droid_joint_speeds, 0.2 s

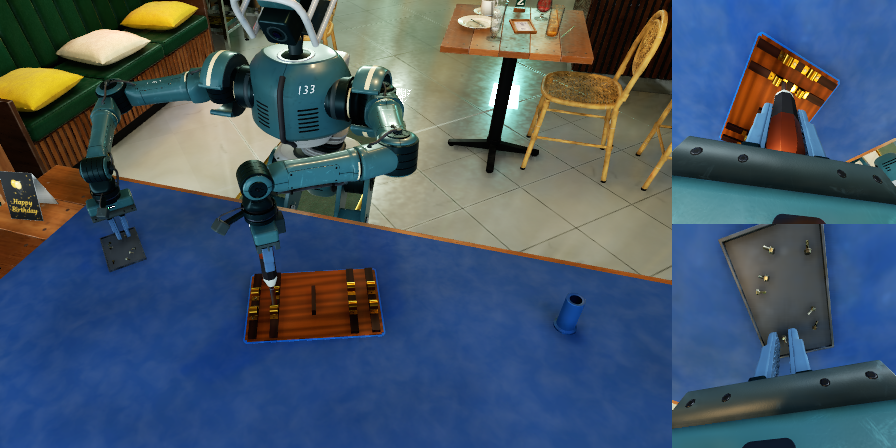R joints 74 73 -86 102 -96 79 -16, 423 -390 783, 1 2 -100, 72 -70 -1, 13. L joints 98 25 -92 78 -84 93 0, 532 116 923, 0 0 -100, -80 -60 0, 30. Torso joints 299. Base. Camera 1201 518 1663, -72 -26 -64, -32 95 -3

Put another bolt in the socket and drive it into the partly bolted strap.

[0.03, 0.00, -0.02, 0.02, -0.08, 0.23, -0.05, 0.88, 0.00, 0.00, 0.00, 0.00, 0.00, 0.00, 0.00, 1.00, 0.000, 0.000, 0.000, 0.00]
